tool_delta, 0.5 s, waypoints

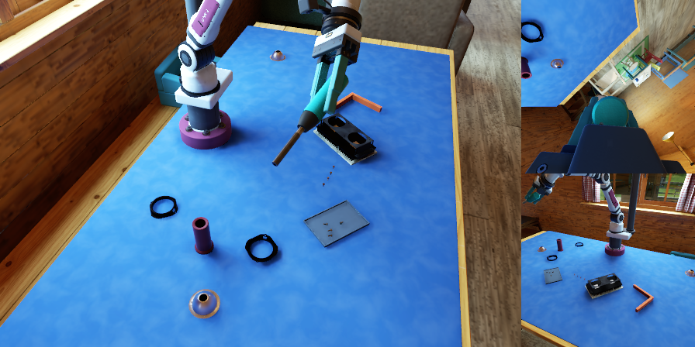R 106 382 543, -24 58 -78, 50 -61 -61, 34. Camera 814, 0 71 71, 100 0 0

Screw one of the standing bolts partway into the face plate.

R522506500492497486466
